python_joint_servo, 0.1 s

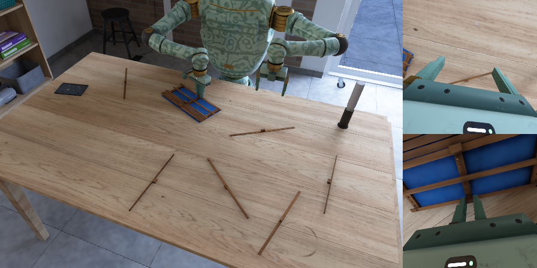R joints 89 26 -92 110 108 -105 -36, 443 -66 26, 0 0 -100, -45 -89 0, 17. L joints 97 64 -81 123 128 -116 97, 439 280 133, 0 0 -100, 0 100 0, 110. Torso joints 217. Base. Camera 1651 402 948, -68 -26 -68, -36 93 1
right.servo_j([1.554, 0.448, -1.609, 1.915, 1.880, -1.829, -0.620])
right.gripper.move(0.017)
left.servo_j([1.698, 1.122, -1.416, 2.155, 2.230, -2.018, 1.701])
left.gripper.move(0.110)
torso.move(0.217)
base.move(0.000, 0.000, 0.000)

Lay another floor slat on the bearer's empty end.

right.servo_j([1.551, 0.450, -1.608, 1.920, 1.868, -1.825, -0.619])
right.gripper.move(0.032)
